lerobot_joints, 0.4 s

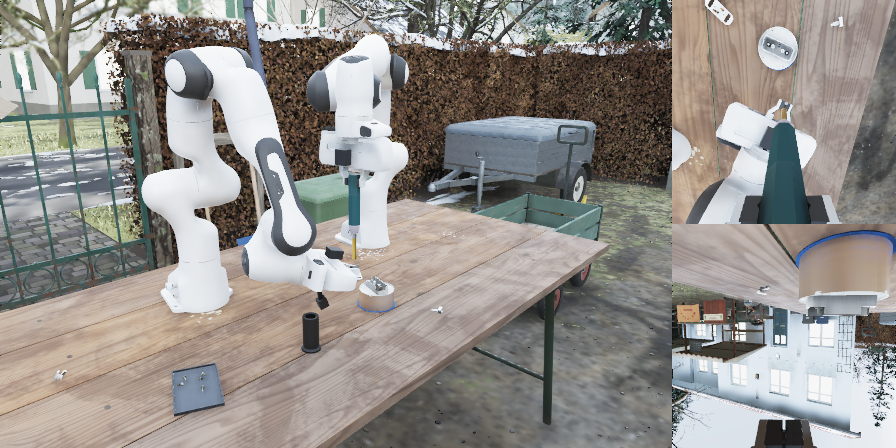R joints -13 11 24 157 119 66 -170, 441 -135 906, 37 90 -23, -93 38 0, 2. L joints 43 11 10 98 -2 71 -31, 439 -132 1138, 1 0 -100, 100 9 1, 28. Camera 1232 -954 1387, -69 66 -30, 69 72 0
{"right_j1.pos": -12.9, "right_j2.pos": 10.5, "right_j3.pos": 24.3, "right_j4.pos": 156.7, "right_j5.pos": 119.1, "right_j6.pos": 65.8, "right_j7.pos": -170.3, "right_grip.pos": 2, "left_j1.pos": 43.4, "left_j2.pos": 11.1, "left_j3.pos": 9.9, "left_j4.pos": 97.6, "left_j5.pos": -2.4, "left_j6.pos": 70.9, "left_j7.pos": -31.2, "left_grip.pos": 35}

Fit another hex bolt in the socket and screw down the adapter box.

{"right_j1.pos": -12.9, "right_j2.pos": 10.5, "right_j3.pos": 24.3, "right_j4.pos": 156.7, "right_j5.pos": 119.1, "right_j6.pos": 65.8, "right_j7.pos": -170.3, "right_grip.pos": 0, "left_j1.pos": 43.0, "left_j2.pos": 10.6, "left_j3.pos": 9.7, "left_j4.pos": 99.3, "left_j5.pos": -2.3, "left_j6.pos": 69.6, "left_j7.pos": -31.4, "left_grip.pos": 0}
